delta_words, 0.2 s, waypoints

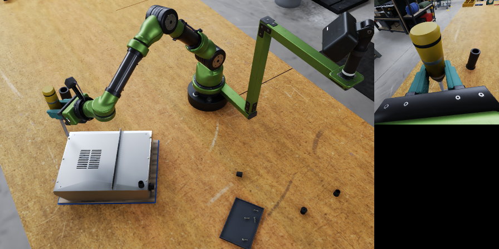R -417 776 743, -83 41 39, 43 0 90, 36. Camera 997, 0 75 66, 100 1 0

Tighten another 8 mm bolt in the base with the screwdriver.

R right 5 up 12 away 9 tipaway 0 close 36
